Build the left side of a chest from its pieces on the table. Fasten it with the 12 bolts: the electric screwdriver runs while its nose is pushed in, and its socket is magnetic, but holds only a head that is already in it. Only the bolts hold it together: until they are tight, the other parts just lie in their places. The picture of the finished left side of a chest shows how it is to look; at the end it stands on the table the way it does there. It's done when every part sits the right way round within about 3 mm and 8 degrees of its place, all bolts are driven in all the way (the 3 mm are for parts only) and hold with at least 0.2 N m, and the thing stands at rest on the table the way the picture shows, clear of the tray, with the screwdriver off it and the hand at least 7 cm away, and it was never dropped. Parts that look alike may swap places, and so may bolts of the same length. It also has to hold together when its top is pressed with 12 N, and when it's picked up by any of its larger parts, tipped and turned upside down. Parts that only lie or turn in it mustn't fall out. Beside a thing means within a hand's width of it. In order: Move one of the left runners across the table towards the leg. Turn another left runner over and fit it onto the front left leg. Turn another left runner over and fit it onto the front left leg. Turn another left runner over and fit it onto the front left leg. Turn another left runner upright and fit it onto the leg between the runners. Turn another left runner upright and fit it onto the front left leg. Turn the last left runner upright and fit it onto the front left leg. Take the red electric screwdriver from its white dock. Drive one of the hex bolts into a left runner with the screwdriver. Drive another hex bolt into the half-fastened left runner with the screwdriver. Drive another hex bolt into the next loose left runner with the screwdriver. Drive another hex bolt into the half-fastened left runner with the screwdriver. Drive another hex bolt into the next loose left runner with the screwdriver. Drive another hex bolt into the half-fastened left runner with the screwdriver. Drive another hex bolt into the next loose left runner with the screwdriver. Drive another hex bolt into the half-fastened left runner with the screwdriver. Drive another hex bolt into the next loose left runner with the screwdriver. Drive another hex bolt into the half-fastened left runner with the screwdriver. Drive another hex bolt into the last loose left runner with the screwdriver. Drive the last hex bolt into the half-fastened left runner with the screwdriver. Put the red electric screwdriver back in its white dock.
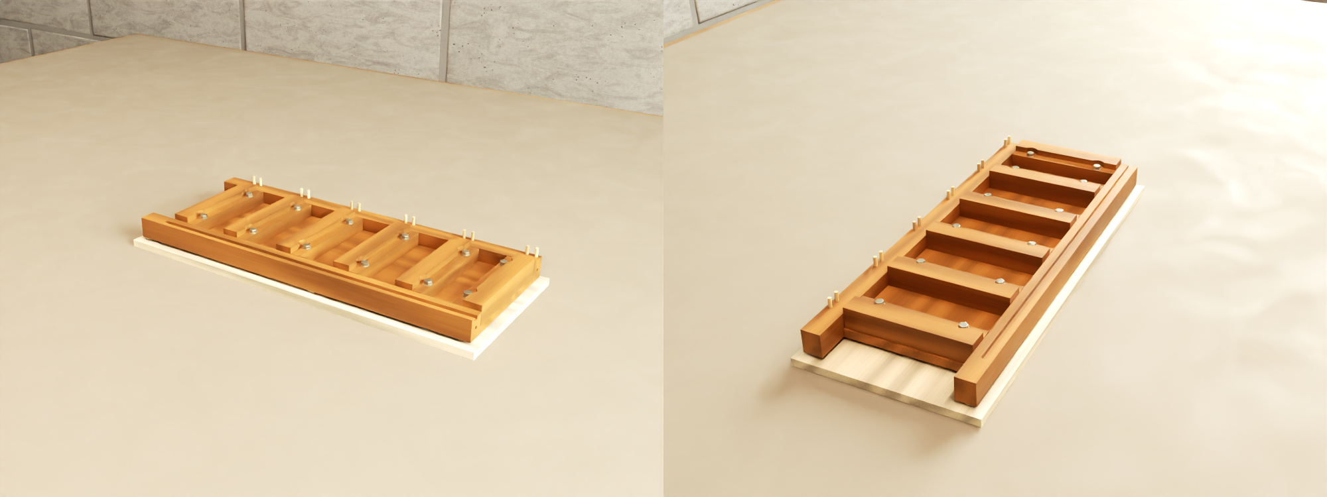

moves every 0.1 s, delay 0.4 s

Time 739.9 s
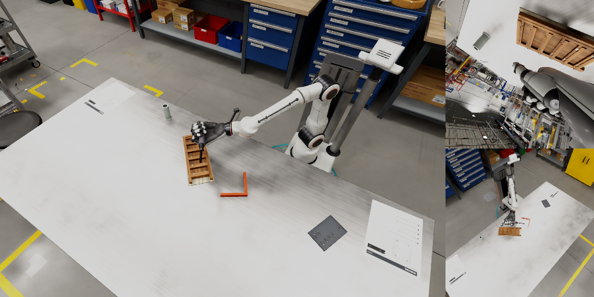C551 R460708457411456510456589493000t592636613i531553587m508550578r483552569l460556588e622682489

R531505457489493497500
R531506460488493496500
R529507466486494494500
R525508471483496493500
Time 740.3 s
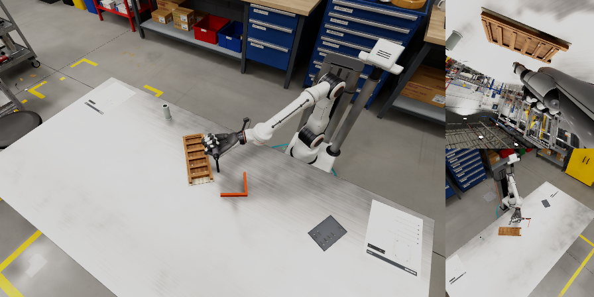C551 R473710438409460507460588475000t592636613i531553587m508550578r483552569l460556588e629681492

R523509474483497492500
R524511473483498491500
R526511473483498491500
R527510472483498491500
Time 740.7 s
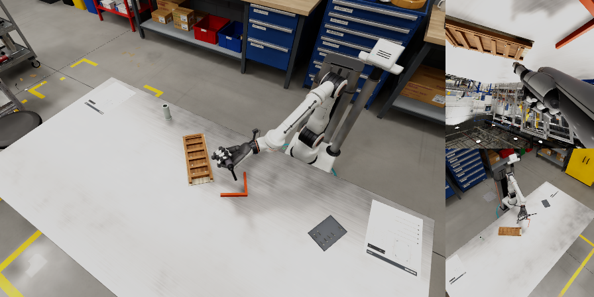C551 R486715422406467507468583455000t592636613i531553587m508550578r483552569l460556588e632681494

R528511472484498490500
R528512472484498490500
R529512472484498490500
R529511471484499489500
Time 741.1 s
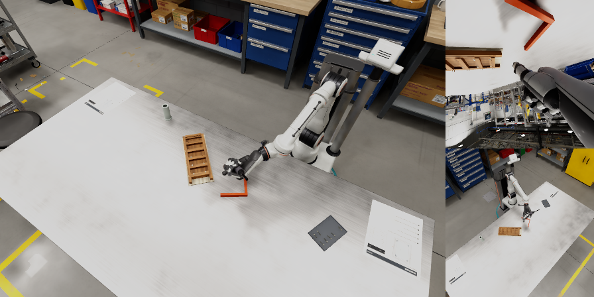C551 R497721410403480511478572434000t592636613i531553587m508550578r483552569l460556588e633681495

R530511471484499488500
R531512471485499487500
R532512472486499487500
R532511473486499488500
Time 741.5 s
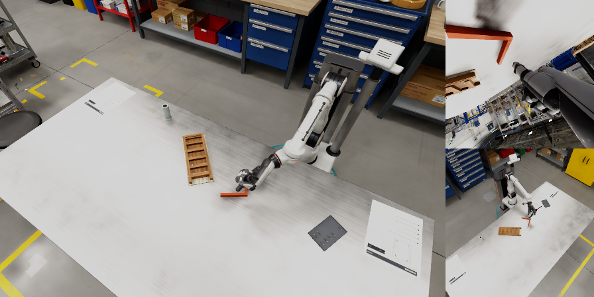C551 R509728397401497512488556418000t592636613i531553587m508550578r483552569l460556588e632681496

R522506482490499491500
R508502494
hold
hold
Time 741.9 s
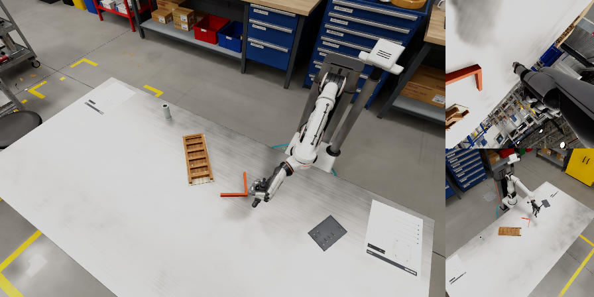C551 R523735384402517511496537407000t592636613i531553587m508550578r483552569l460556588e631681495

hold
R503500498498500498500
R515505487493500493500
R528510476489501488500
